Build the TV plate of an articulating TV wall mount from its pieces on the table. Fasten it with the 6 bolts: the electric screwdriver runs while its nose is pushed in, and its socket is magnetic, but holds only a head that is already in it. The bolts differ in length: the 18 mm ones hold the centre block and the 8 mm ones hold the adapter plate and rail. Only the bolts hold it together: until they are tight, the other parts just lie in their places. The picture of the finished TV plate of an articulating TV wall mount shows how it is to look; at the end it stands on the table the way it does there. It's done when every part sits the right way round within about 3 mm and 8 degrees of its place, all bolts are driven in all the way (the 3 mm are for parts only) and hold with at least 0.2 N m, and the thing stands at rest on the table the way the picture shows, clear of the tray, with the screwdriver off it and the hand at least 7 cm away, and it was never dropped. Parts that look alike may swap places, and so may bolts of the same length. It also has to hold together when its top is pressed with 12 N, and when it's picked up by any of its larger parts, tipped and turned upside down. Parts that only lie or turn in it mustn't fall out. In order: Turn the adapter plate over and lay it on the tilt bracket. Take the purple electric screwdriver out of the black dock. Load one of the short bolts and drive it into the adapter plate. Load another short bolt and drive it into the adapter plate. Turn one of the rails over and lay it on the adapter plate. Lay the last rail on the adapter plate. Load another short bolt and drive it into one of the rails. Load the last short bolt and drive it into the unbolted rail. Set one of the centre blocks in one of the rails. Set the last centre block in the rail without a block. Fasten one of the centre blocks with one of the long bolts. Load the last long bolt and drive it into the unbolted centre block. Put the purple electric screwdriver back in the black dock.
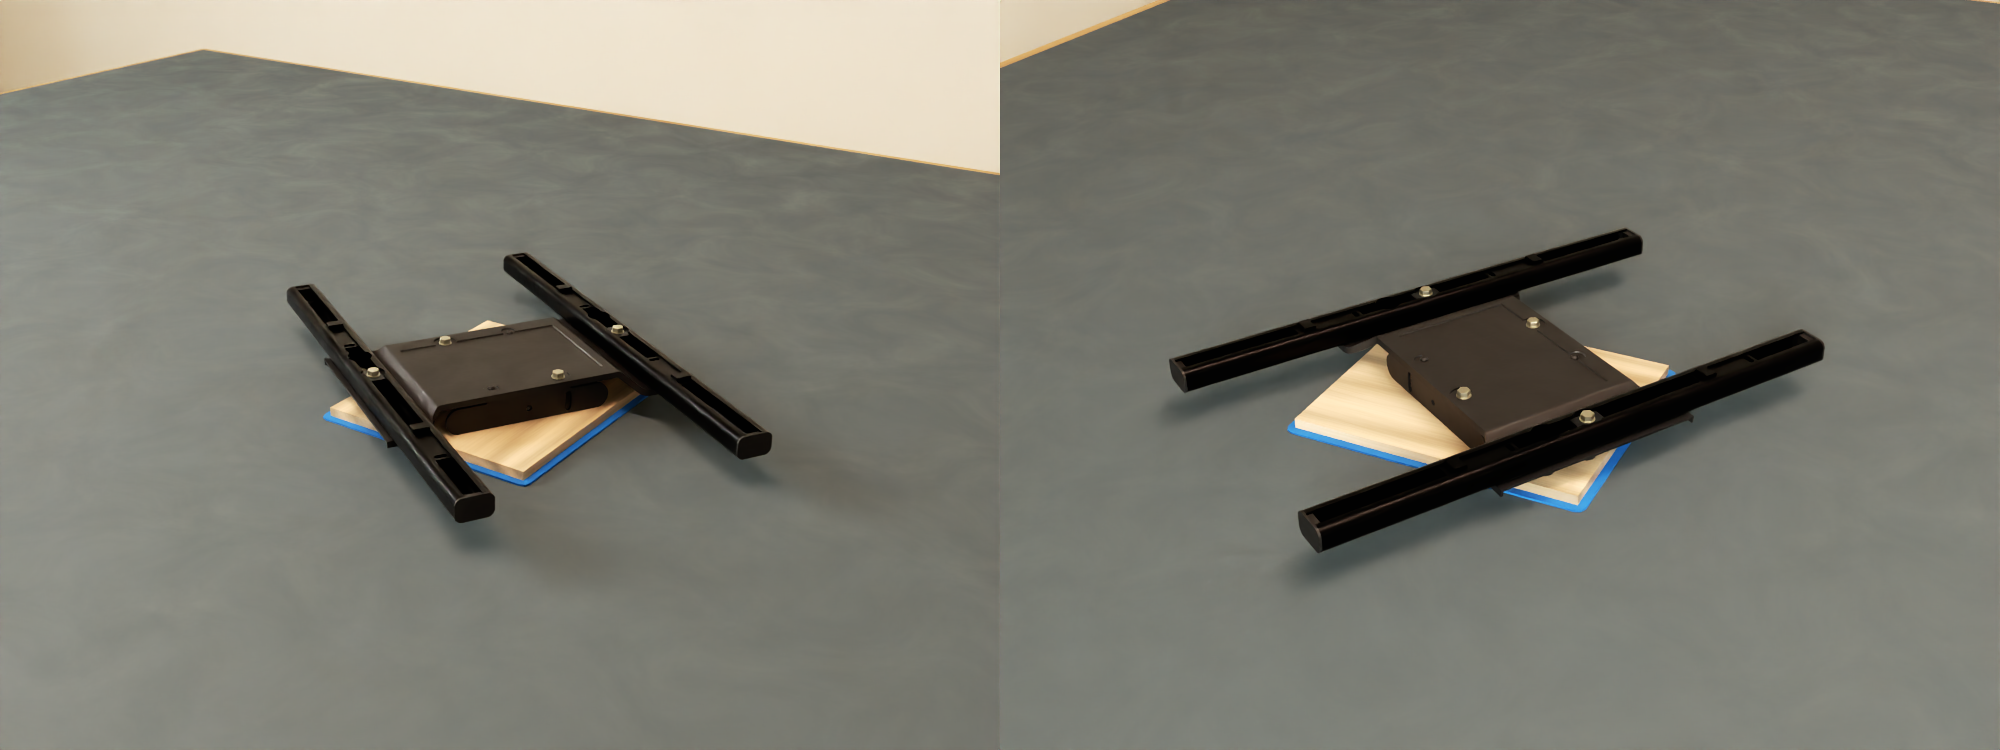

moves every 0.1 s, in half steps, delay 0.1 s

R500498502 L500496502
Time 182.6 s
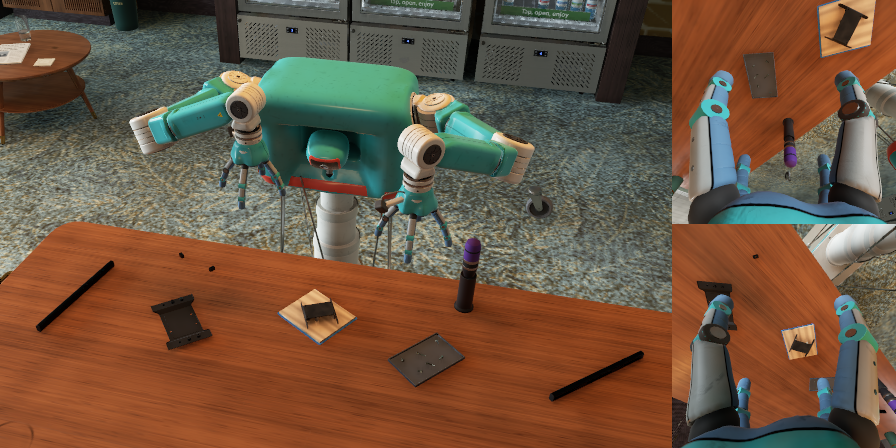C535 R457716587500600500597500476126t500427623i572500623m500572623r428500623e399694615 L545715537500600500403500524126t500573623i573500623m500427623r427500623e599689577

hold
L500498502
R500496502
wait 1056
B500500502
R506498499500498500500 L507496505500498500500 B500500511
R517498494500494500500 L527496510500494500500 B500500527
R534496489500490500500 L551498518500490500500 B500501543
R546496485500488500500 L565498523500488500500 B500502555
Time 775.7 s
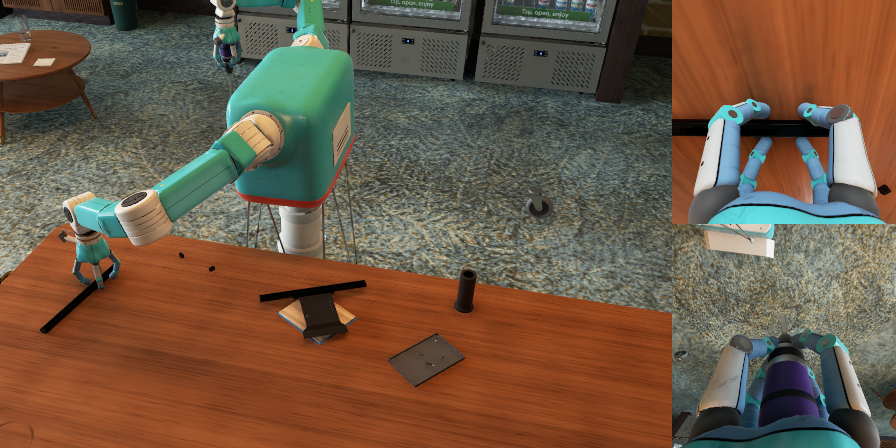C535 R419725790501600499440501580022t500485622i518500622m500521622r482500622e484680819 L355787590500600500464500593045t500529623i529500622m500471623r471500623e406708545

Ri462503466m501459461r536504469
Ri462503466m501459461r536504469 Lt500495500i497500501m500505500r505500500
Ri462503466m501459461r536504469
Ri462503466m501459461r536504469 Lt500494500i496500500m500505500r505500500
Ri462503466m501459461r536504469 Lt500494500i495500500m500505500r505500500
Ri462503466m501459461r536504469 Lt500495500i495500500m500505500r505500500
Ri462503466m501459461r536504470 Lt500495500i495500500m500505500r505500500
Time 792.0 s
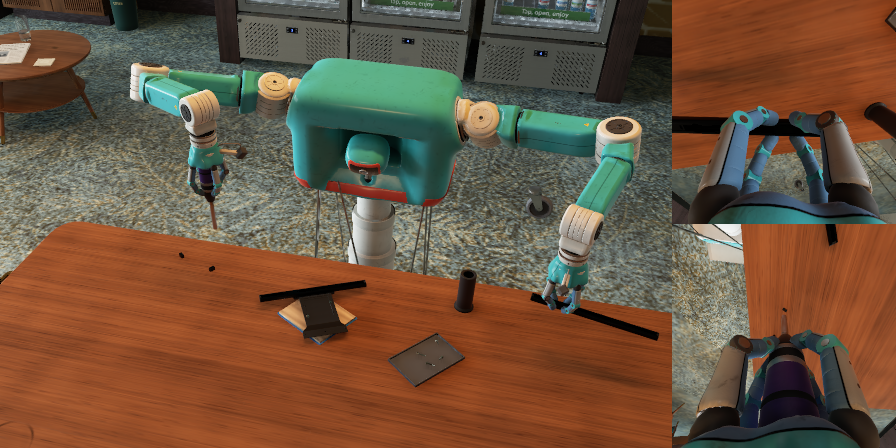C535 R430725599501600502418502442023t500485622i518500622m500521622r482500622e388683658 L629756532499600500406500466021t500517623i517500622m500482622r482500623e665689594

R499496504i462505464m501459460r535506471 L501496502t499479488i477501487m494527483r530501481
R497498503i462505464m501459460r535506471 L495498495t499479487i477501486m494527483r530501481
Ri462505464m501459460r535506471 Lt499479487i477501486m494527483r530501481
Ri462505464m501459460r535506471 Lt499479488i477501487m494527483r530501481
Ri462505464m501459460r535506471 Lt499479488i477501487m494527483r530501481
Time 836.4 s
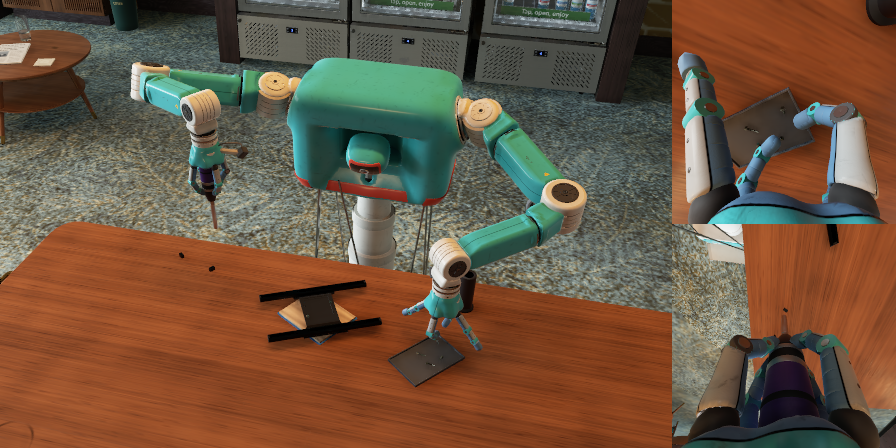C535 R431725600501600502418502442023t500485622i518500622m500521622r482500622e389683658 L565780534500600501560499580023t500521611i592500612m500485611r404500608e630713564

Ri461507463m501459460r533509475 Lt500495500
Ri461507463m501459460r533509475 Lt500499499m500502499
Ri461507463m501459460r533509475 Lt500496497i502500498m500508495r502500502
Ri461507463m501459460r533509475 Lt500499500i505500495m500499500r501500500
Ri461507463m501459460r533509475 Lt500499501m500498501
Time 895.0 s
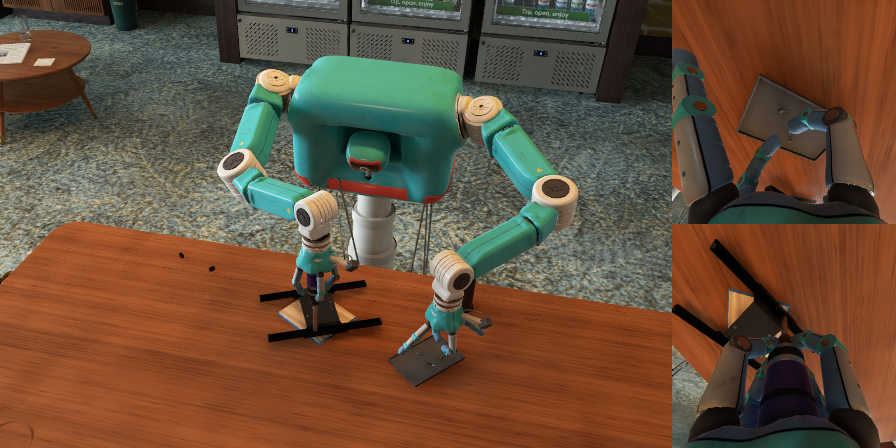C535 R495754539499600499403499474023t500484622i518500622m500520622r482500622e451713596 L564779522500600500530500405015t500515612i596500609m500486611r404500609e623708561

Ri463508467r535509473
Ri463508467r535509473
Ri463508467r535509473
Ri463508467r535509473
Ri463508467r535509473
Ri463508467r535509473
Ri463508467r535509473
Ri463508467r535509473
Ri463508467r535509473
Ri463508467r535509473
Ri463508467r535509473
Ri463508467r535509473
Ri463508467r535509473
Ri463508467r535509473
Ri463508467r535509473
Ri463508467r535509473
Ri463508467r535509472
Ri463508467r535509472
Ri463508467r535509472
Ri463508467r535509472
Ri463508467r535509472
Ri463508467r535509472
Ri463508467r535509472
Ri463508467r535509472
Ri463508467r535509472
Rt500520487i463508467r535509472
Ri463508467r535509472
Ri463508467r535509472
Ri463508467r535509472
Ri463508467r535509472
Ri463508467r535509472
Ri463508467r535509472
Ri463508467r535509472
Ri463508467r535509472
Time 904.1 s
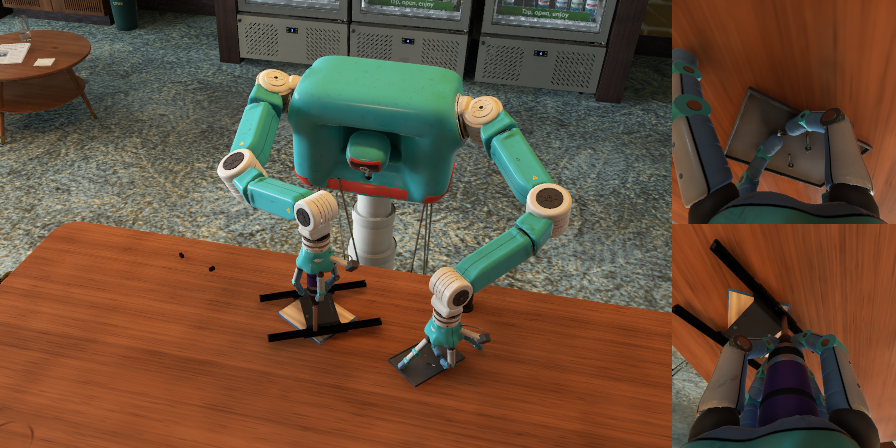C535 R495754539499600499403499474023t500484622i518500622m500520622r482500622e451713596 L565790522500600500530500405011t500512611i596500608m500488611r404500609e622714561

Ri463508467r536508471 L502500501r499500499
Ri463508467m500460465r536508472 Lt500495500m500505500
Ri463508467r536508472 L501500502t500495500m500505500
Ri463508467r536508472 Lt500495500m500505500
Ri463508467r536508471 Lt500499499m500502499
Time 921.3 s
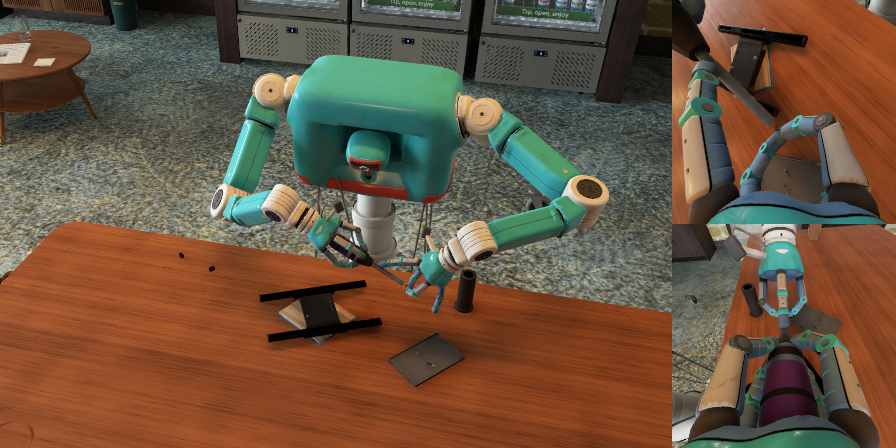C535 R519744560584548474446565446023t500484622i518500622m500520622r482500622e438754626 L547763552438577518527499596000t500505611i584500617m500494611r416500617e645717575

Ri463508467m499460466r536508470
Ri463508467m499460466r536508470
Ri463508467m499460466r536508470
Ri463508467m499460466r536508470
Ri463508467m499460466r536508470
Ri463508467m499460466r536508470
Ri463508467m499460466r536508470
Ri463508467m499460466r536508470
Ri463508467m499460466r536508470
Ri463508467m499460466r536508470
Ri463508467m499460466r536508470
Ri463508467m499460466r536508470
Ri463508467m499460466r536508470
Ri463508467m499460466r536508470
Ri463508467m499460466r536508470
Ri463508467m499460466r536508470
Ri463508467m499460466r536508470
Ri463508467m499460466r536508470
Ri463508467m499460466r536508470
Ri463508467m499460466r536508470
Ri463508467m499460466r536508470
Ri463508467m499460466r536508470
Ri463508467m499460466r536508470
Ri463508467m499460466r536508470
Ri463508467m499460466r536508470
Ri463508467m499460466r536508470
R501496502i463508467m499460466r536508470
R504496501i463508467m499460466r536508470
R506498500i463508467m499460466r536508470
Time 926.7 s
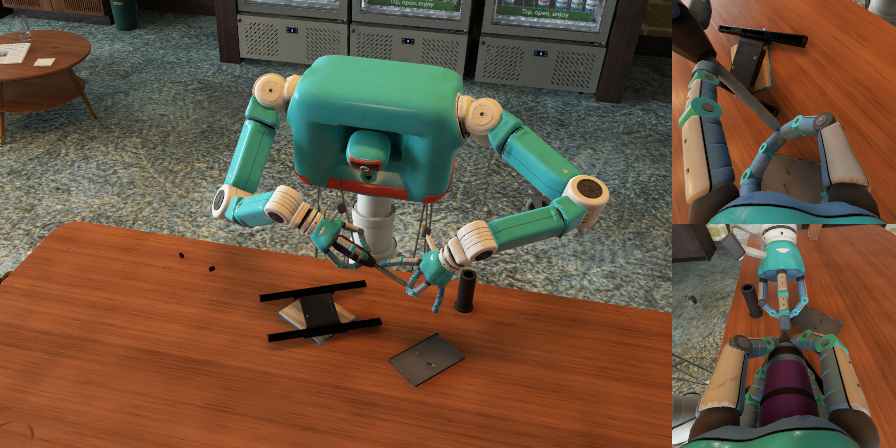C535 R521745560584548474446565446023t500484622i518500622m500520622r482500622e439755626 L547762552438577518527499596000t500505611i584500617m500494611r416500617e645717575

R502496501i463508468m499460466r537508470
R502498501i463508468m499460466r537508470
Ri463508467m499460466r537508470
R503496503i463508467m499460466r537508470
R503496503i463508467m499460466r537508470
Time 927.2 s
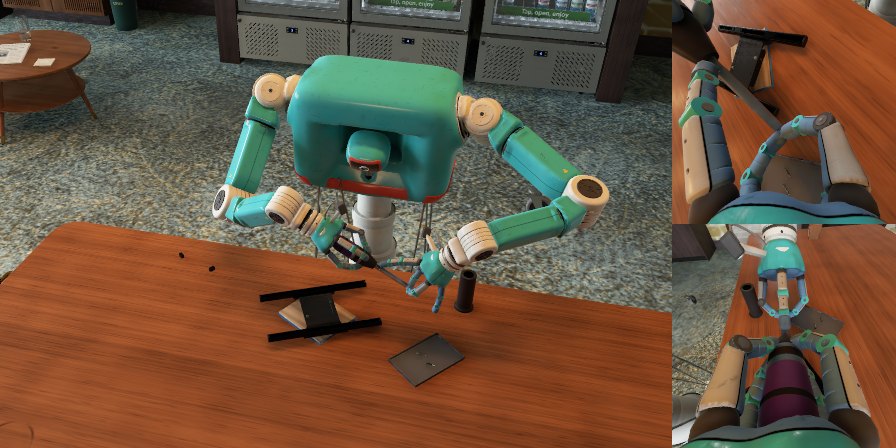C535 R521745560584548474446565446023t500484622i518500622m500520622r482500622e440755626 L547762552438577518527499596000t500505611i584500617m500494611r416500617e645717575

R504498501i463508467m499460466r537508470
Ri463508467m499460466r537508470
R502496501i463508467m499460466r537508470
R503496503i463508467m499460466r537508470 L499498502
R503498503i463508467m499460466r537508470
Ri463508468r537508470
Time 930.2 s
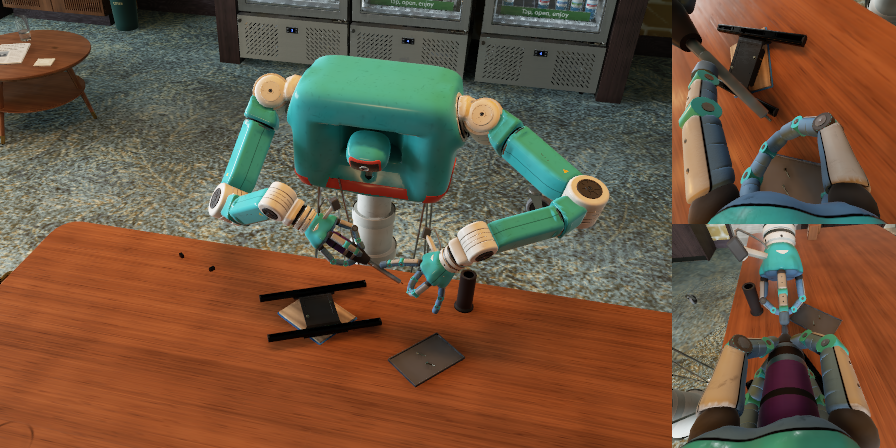C535 R517743561584548474446565446023t500484622i518500622m500520622r482500622e437754626 L547763552438577518527499596000t500504611i584500617m500495610r416500617e645717575

Ri463508467m499460466r537508469
Ri463508467m499460466r537508469
Ri463508467m499460466r537508469
Ri463508467m499460466r537507469
Ri463508467m499460466r537507469
Ri463508467m499460466r537507469
Ri463508467m499460466r537507469
Ri463508467m499460466r537507469
Ri463508467m499460466r537507469
Ri463508467m499460466r537507469
Ri463508467m499460466r537507469
Ri463508467m499460466r537507469
Ri463508467m499460466r537507469
Ri463508467m499460466r537507469
Ri463508467m499460466r537507469
Ri463508467m499460466r537507469
Ri463508467m499460466r537507469
Ri463508467m499460466r537507469
Ri463508467m499460466r537507469
Ri463508467m499460466r537507469
Ri463508467m499460466r537507469
Ri463508467m499460466r537507469
Ri463508467m499460466r537507469
Ri463508467m499460466r537507469
R489490505i463508467m499460466r537507469 Lt500493494i501500499m500511492r499500500
R473480509i463508467m499460466r537507469 Lt500487488i499500500m500519482r500500501
R462476514503498510500i463508467m499460466r537507469 L508494498503494495500t500483482i497500502m500524472r503500502
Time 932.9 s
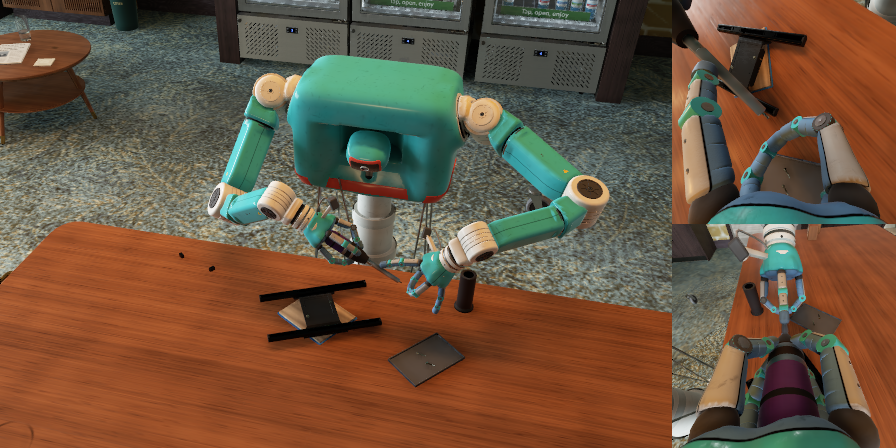C535 R516743561584548474446565446023t500484622i518500622m500520622r482500622e436754627 L547763552438577518527499596000t500503610i585500617m500496610r415500617e645717575

R463478516505498526500i464508467m499460466r537507469 L520492491507486488500t500483482i496500503m500524472r503500502
R467482515507498533500i464508467m499460466r537507469 L531490484510480483500i495500503r501500500
R471486516507498535500i463508467m499460466r537507469 L536488480511476481500i495500503r502500501
R471486516508498537500i463508467m499460466r537507469 L538488480513474478500m500525472
R472486513508498537500i463508467m499460466r537507469 L538488480513474478500i497500501r504500502
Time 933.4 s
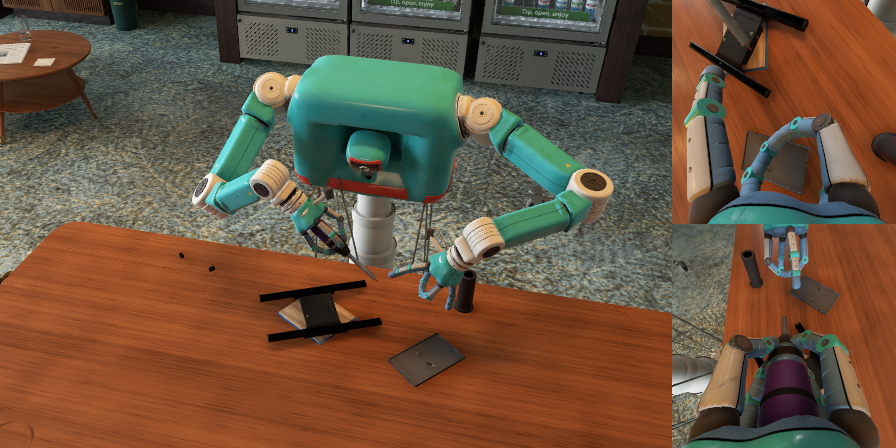C535 R506740565569569479432552448023t500484622i518500622m500520622r482500622e429745622 L555762548447583515510489599000t500503610i579500620m500496610r418500619e647713575

R472486513507496535500i464508467m499460466r537507469 L538490480511474479500
R473486515509496535500i463508467m499460466r537507469 L538490480509472479500t500483482r503500501
R473486515509498535500i463508467m499460466r537507469 L538488480507472480500i499500501r503500501
R474486513508496537500i463508467m499460466r537507469e491434471 L540488479507472480500r503500501
R474488513510496537500i463508467m499460466r537507469e480416472 L538488480507472480500
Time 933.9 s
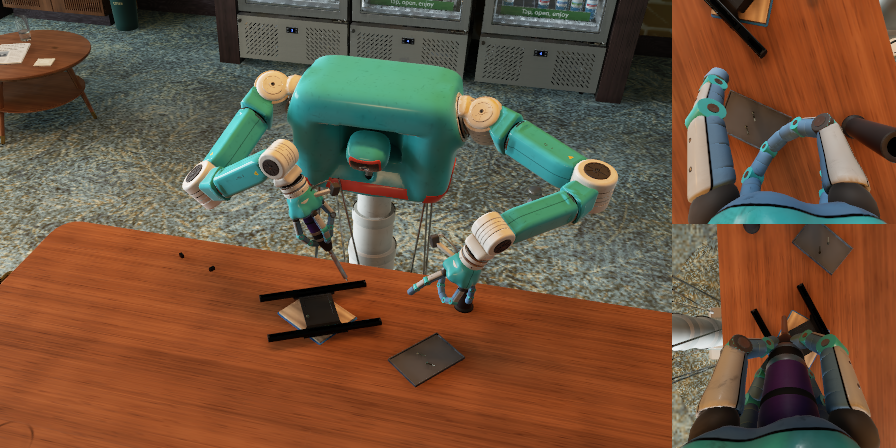C535 R498738569542590487419530449023t500484622i518500622m500520622r482500622e426731613 L565760542461591511481480596000t500503610i577500622m500496610r423500621e648706574

R474488513509496535500i463508467m499460466r537507469e481408474 L538490480507470480500i499500500
R475488515509496535500i463508467m499460466r537507469e488412478 L539490482505470480500i500500499
R475488515509496535500i463508467m499460466r537507469e495414483 L539488482503470481500i500500499
R478506512508498531500i463508467m499460466r537507469e499434488 L538488480501470481500
R482530509506498523500i463508467m499460466r537507469e500460494 L538490480501470481500
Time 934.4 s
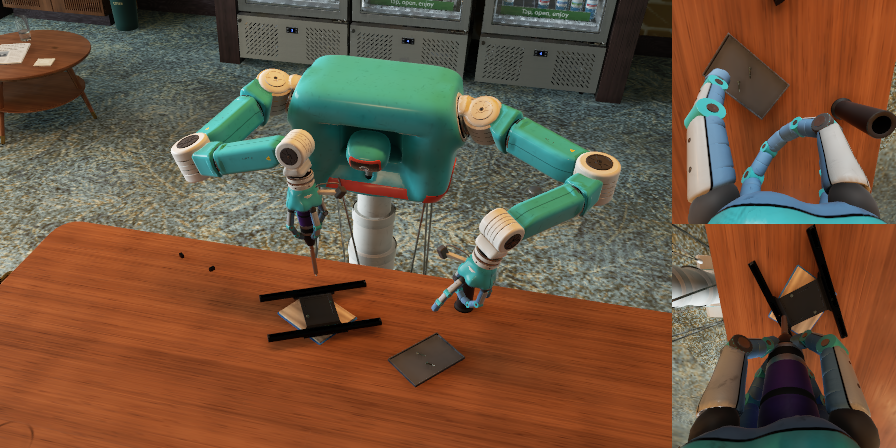C535 R491737572513599495415508448023t500484622i518500622m500520622r482500622e423707607 L575758536474596508454481587000t500503610i575500622m500496610r424500621e648701574

R489542507505498513500i463508467m499460466r537507469 L538490480501470481500i500500501
R495538503502500506500i463508467m499460466r537507469e499508502 L538488480499468482500
R499526504i463508467m499460466r537507469 L539490482499468482500
R501508502i463508467m499460466r537507469 L538490480497470482500i499500500
Ri463508467m499460466r537507469 L534492481498472484500
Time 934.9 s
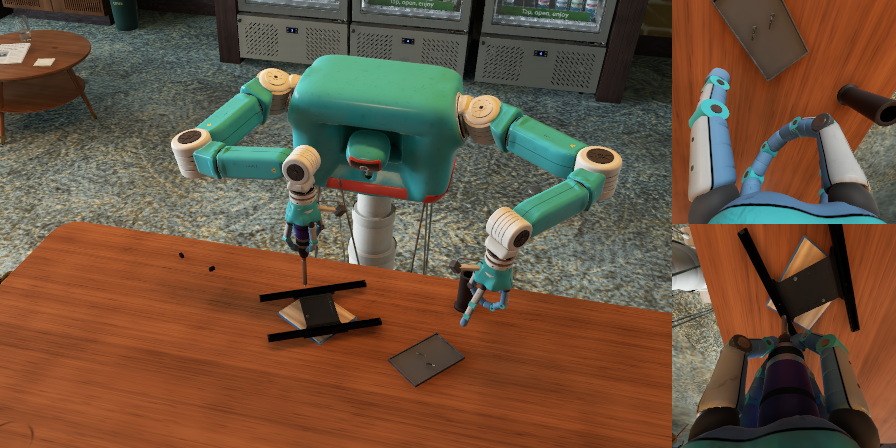C535 R487747573501600498415500448023t500484622i518500622m500520622r482500622e423704606 L587756530492600503426492567000t500503610i576500622m500496610r424500621e648697574

Ri463508467m499460466r537507469 L529492486496474486500
Ri463508467m499460466r537507469 L520492491497484490500
Ri463508467m499460466r537507469 L510494497499494496500
Rt500522485i463508467m499460466r537507469
Ri463508467m499460466r537507469
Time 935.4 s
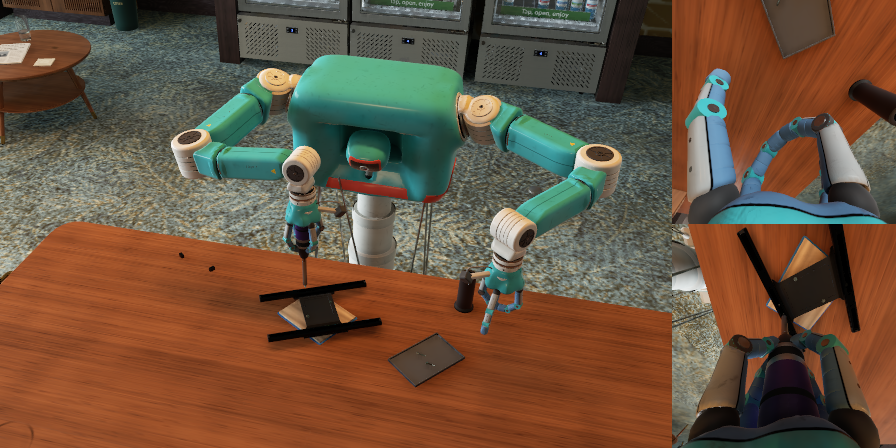C535 R487747573501600498415500447023t500484622i518500622m500520622r482500622e423705606 L593756526500600500416500554000t500503610i575500622m500496610r424500621e648696573

Ri463508467m499460466r537507469
Ri463508467m499460466r537507469
Ri463508467m499460466r537507469
Ri463508467m499460466r537507469
Ri463508467m499460466r537507469
Ri463508467m499460466r537507469
Ri463508467m499460466r537507469
Ri463508467m499460466r537507469
Ri463508467m499460466r537507469
Ri463508467m499460466r537507469
Ri463508467m499460466r537507469
Ri463508467m499460466r537507469
Ri463508467m499460466r537507469
Ri463508467m499460466r537507469
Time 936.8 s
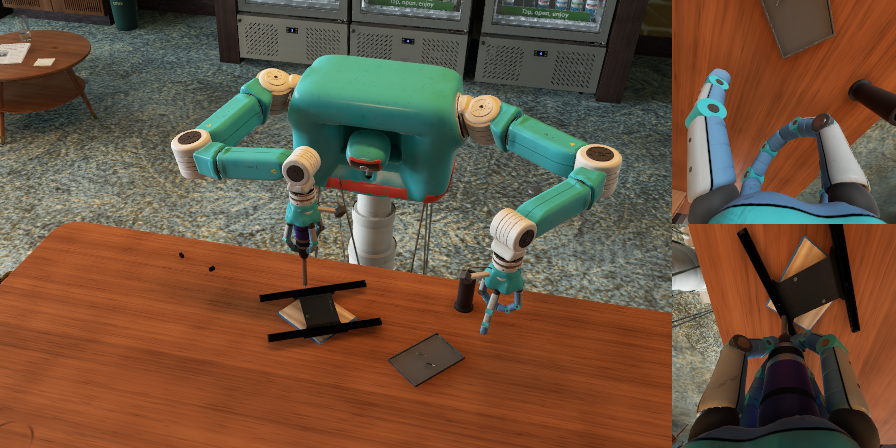C535 R487747573501600498415500447023t500484622i518500622m500520622r482500622e423705606 L593756526500600500416500554000t500503610i575500622m500496610r424500621e648696573

Ri463508467m499460466r537507469
Ri463508467m499460466r537507469
Ri463508467m499460466r537507469
Ri463508467m499460466r537507469
Ri463508467m499460466r537507469
Ri463508467m499460466r537507469
Ri463508467m499460466r537507469
Ri463508467m499460466r537507469
Ri463508467m499460466r537507469
Ri463508467m499460466r537507469
Ri463508467m499460466r537507469
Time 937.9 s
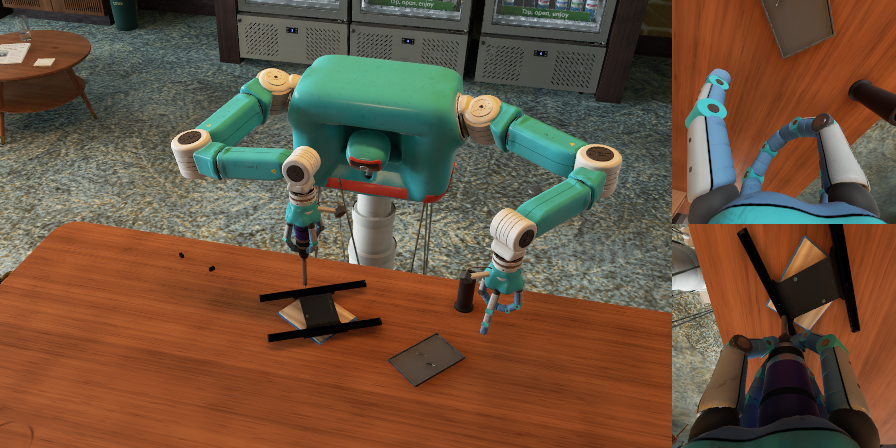C535 R487747573501600498415500447023t500484622i518500622m500520622r482500622e423705606 L593756526500600500416500554000t500503610i575500622m500496610r424500621e648696573

Ri463508467m499460467r537507469
Ri463508467m499460467r537507469
Ri463508467m499460466r537507469
Ri463508467m499460466r537507469
Ri463508467m499460466r537507469
Ri463508467m499460467r537507469
Ri463508467m499460467r537507469
Ri463508467m499460466r537507469
Ri463508467m499460466r537507469
Ri463508467m499460466r537507469
Ri463508467m499460467r537507469
Ri463508467m499460467r537507469
Ri463508467m499460466r537507469
Ri463508467m499460466r537507469
Ri463508467m499460466r537507469
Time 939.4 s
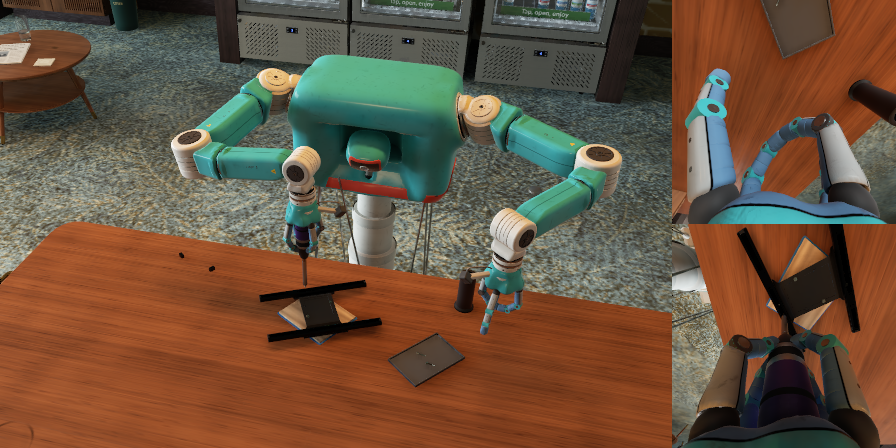C535 R487747573501600498415500447023t500484622i518500622m500520622r482500622e423705606 L593756526500600500416500554000t500503610i575500622m500496610r424500621e648696573

Ri463508467m499460467r537507469
Ri463508467m499460467r537507469
Ri463508467m499460466r537507469
Ri463508467m499460466r537507469
Ri463508467m499460467r537507469
Ri463508467m499460467r537507469
Ri463508467m499460466r537507469
Ri463508467m499460466r537507469
Ri463508467m499460467r537507469
Ri463508467m499460467r537507469
Ri463508467m499460467r537507469
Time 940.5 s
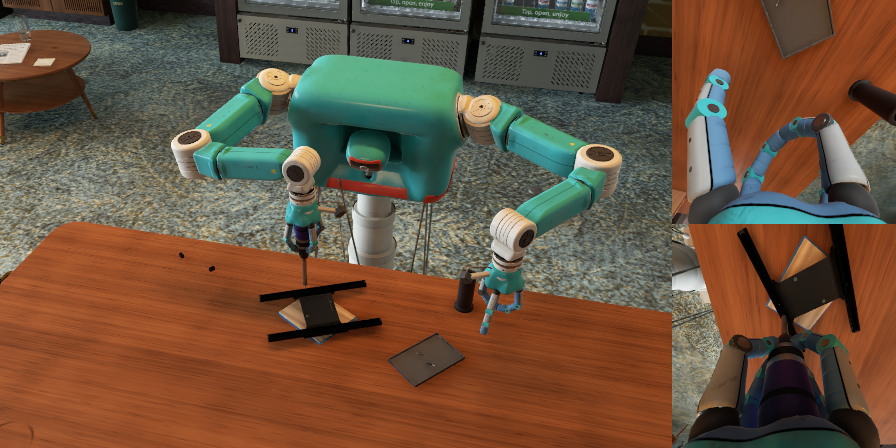C535 R487747573501600498415500447023t500484622i518500622m500520622r482500622e423705606 L593756526500600500416500554000t500503610i575500622m500496610r424500621e648696573

Ri463508467m499460466r537507469
Ri463508467m499460466r537507469
Ri463508467m499460467r537507469
Ri463508467m499460467r537507469
Ri463508467m499460467r537507469
Ri463508467m499460466r537507469
R499498504i463508467m499460466r537507469
R497506505i463508467m499460467r537507469
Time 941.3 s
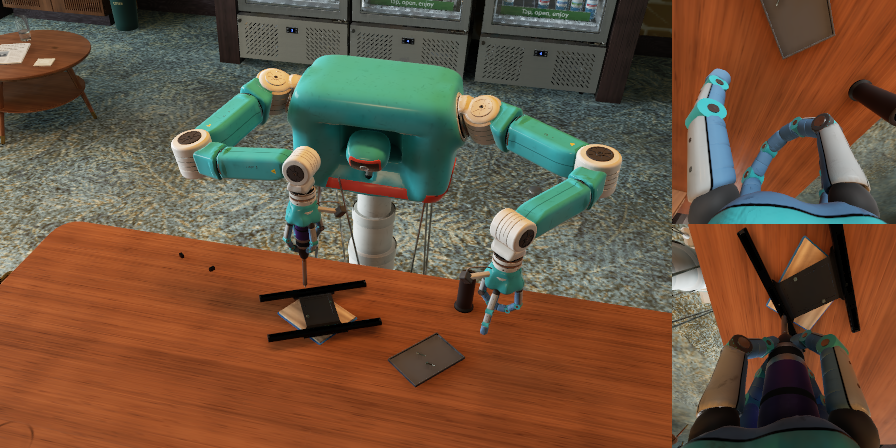C535 R487747573501600498415500447023t500484622i518500622m500520622r482500622e423705606 L593756526500600500416500554000t500503610i575500622m500496610r424500621e648696573

R497512503i463508467m499460467r537507469
R501512502i463508467m499460467r537507469
R502506501i463508467m499460466r537507469
Ri463508467m499460466r537507469
Ri463508467m499460467r537507469
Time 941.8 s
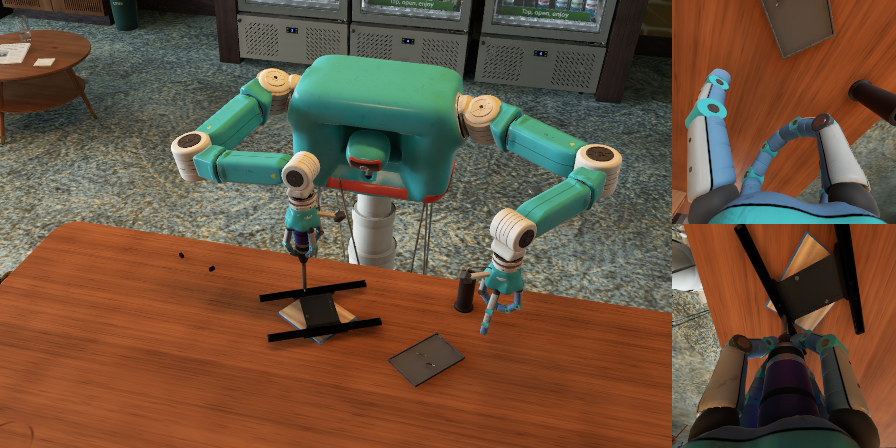C535 R487751573501600499415500447023t500484622i518500622m500520622r482500622e422707607 L593756526500600500416500554000t500503610i575500622m500496610r424500621e648696573

Ri463508467m499460467r537507469
Ri463508467m499460467r537507469
Ri463508468m499460467r537507469
Ri463508467m499460466r537507469
Ri463508467m499460467r537507469
Ri463508467m499460467r537507469
Ri463508467m499460467r537507469
R499496502i463508467m499460467r537507469
Ri463508467m499460467r537507469
R499498502i463508467m499460467r537507469
R501500502i463508467m499460467r537507469
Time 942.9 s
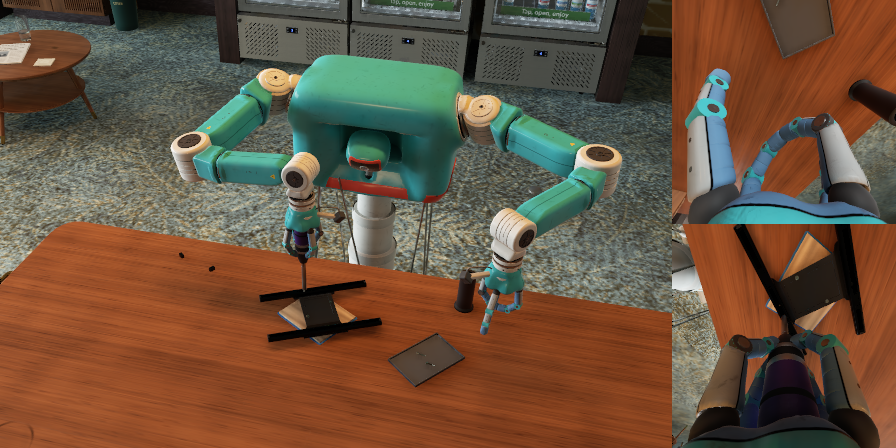C535 R487751573501600498415500447023t500484622i518500622m500520622r482500622e422707607 L593756526500600500416500554000t500503610i575500622m500496610r424500621e648696573

R501500502i463508467m499460467r537507469
R501498502i463508467m499460467r537507469
R501498502i463508467m499460467r537507469
R501498502i463508467m499460467r537507469
R501498502i463508467m499460467r537507469
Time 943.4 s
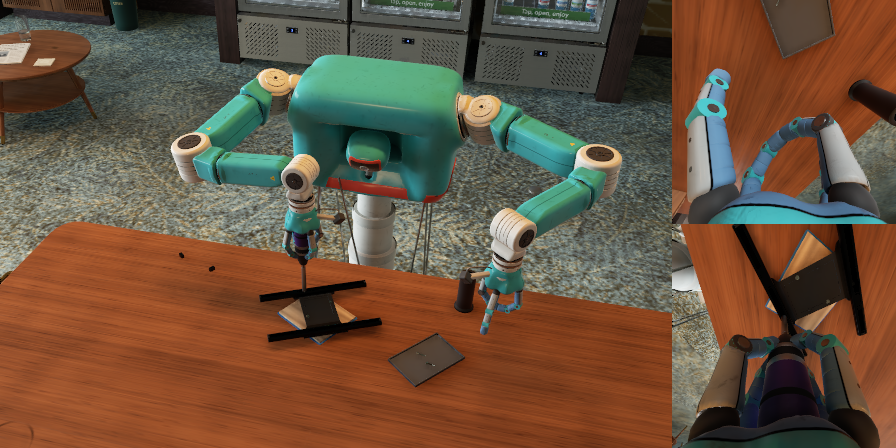C535 R487753573501600498415500447023t500484622i518500622m500520622r482500622e422708607 L593756526500600500416500554000t500503610i575500622m500496610r424500621e648696573

R501498502i463508467m499460467r537507469
R501500502i463508467m499460467r537507469
R501502502i463508467m499460467r537507469
R501502502i463508467m499460467r537507469
Ri463508467m499460467r537507469
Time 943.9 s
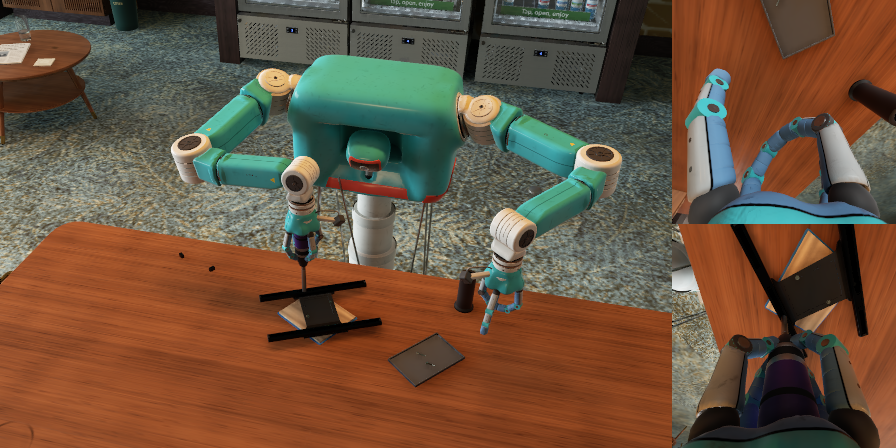C535 R487754573501600498415500447023t500484622i518500622m500520622r482500622e422708607 L593756526500600500416500554000t500503610i575500622m500496610r424500621e648696573

R501496502i463508467m499460466r537507468
Ri463508467m499460467r537507469
Ri463508467m499460467r537507469
Ri463508467m499460467r537507469
Ri463508467m499460467r537507469
Ri463508467m499460467r537507469
Ri463508467m499460467r537507469
Ri463508467m499460467r537507469
Ri463508467m499460467r537507469
Ri463508467m499460467r537507469
Ri463508467m499460467r537507469
R501500502i463508467m499460467r537507469
R501502502i463508467m499460467r537507469
R501504502i463508467m499460467r537507469
Ri463508467m499460467r537507469
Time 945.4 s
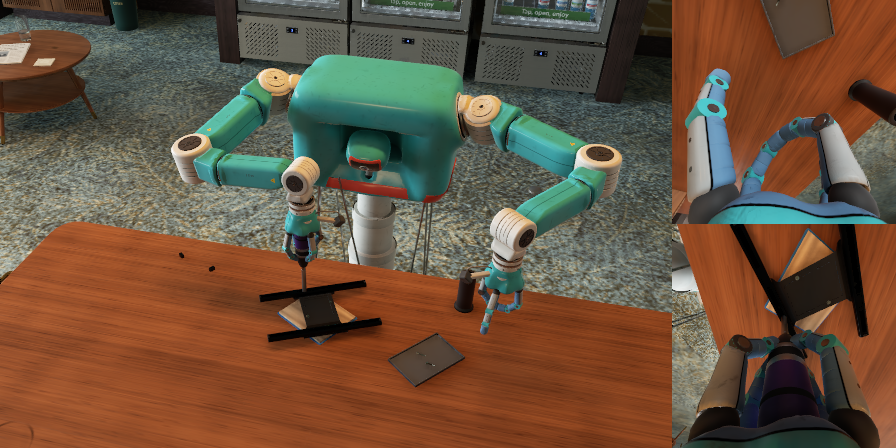C535 R487754573501600498415500447023t500485622i518500622m500520622r482500622e422709607 L593756526500600500416500554000t500503610i575500622m500496610r424500621e648696573

R501504502i463508467m499460467r537507469
Ri463508467m499460467r537507469
Ri463508467m499460467r537507469
R501504502i463508467m499460467r537507469
Ri463508467m499460467r537507469
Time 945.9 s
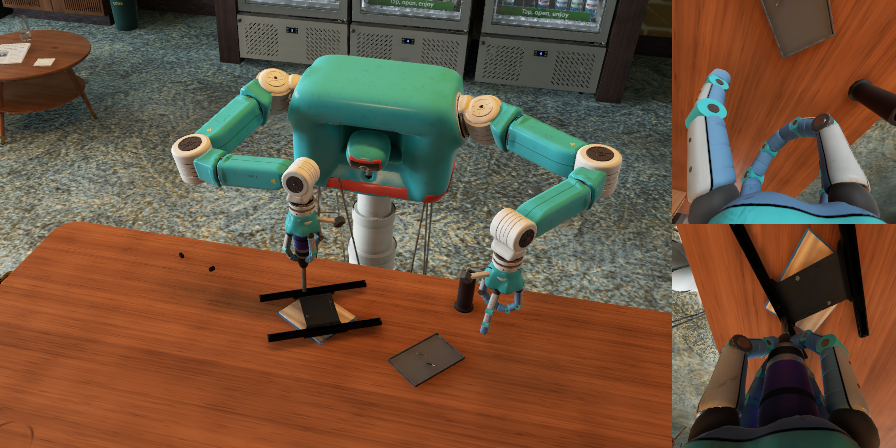C535 R487755573501600498415500447023t500485622i518500622m500520622r482500622e422709607 L593756526500600500416500554000t500503610i575500622m500496610r424500621e648696573

Ri463508467m499460467r537507469
R501504502i463508467m499460467r537507469
Ri463508467m499460467r537507469
R499504502i463508467m499460467r537507469
Ri463508467m499460467r537507469
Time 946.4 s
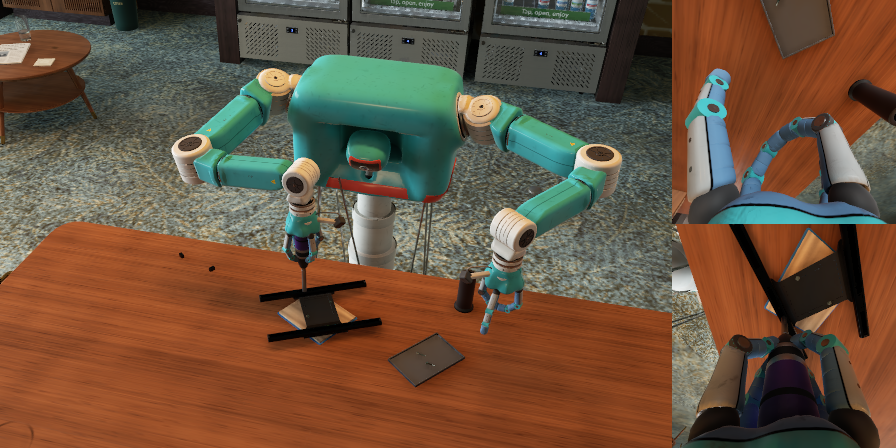C535 R487755573501600498415500447023t500485622i518500622m500520622r482500622e422709607 L593756526500600500416500554000t500503610i575500622m500496610r424500621e648696573

R501504502i463508467m499460467r537507469
Ri463508467m499460467r537507469
R501506502i463508467m499460467r537507469
Ri463508467m499460467r537507469
Ri463508467m499460467r537507469
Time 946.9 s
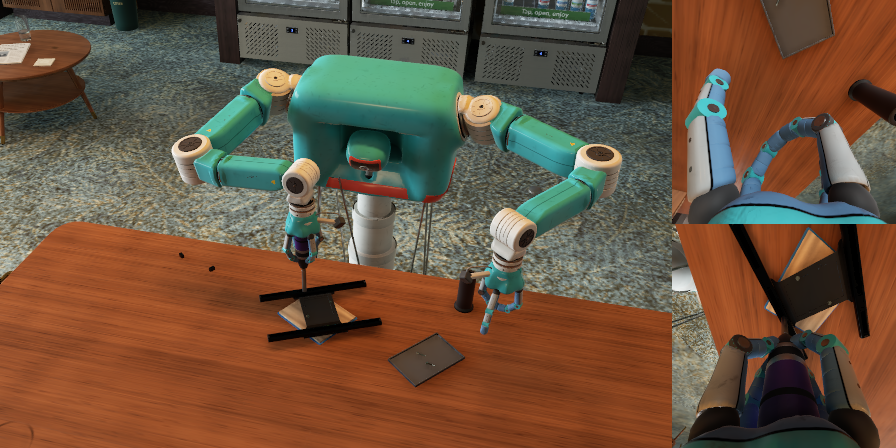C535 R487755573501600498415500447023t500485622i518500622m500520622r482500622e422709607 L593756526500600500416500554000t500503610i575500622m500496610r424500621e648696573

Ri463508467m499460467r537507469
Ri463508467m499460467r537507469
Ri463508467m499460467r537507469
Ri463508467m499460467r537507469
R501506502i463508467m499460467r537507469
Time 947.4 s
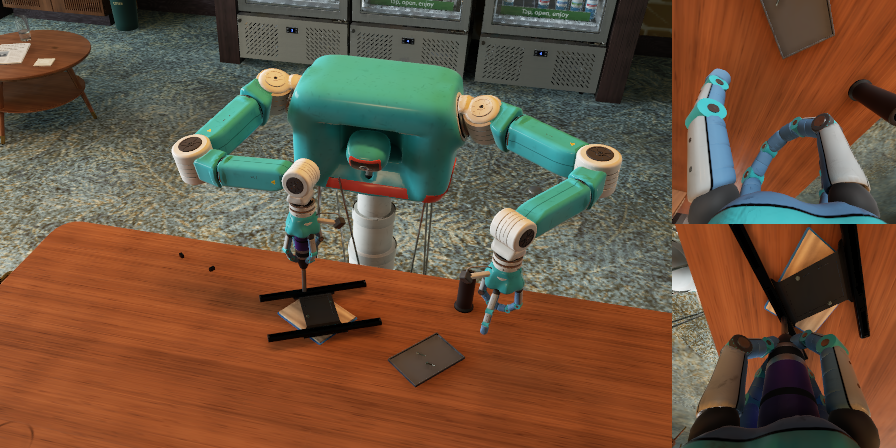C535 R487755573501600498415500447023t500485622i518500622m500520622r482500622e422709607 L593756526500600500416500554000t500503610i575500622m500496610r424500621e648696573

Ri463508467m499460467r537507469
Ri463508467m499460467r537507469
Ri463508467m499460467r537507469
R499504502i463508467m499461468r537507468
Ri463508467m499460468r537507468
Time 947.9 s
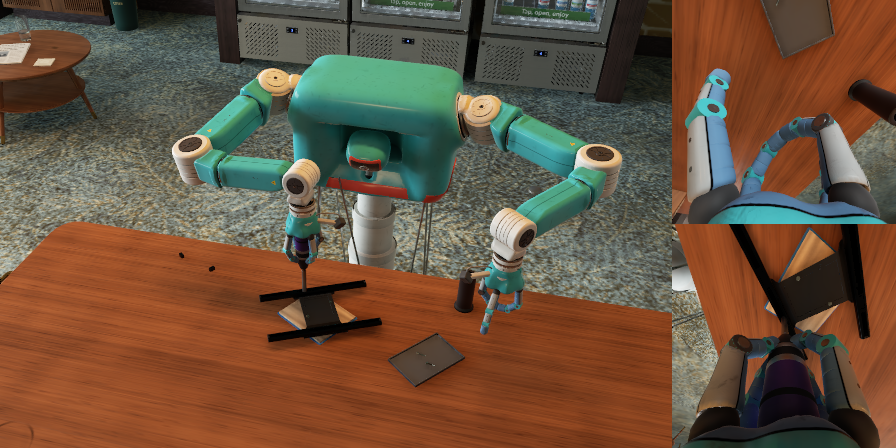C535 R487756573501600498415500447023t500485622i518500622m500520622r482500622e422709607 L593756526500600500416500554000t500503610i575500622m500496610r424500621e648696573

Ri463508467m499460467r537507468
R499506502i463508467m499460467r537507468
Ri463508467m499460467r537507468
Ri463508467m499460468r537507468
Ri463508467m499460468r537507468
Ri463508467m499460467r537507468
Ri463508467m499460467r537507468
R501506502i463508467m499460467r537507468
Ri463508467m499460468r537507468
Ri463508467m499460468r537507468
Ri463508467m499460467r537507468
Ri463508467m499460467r537507468
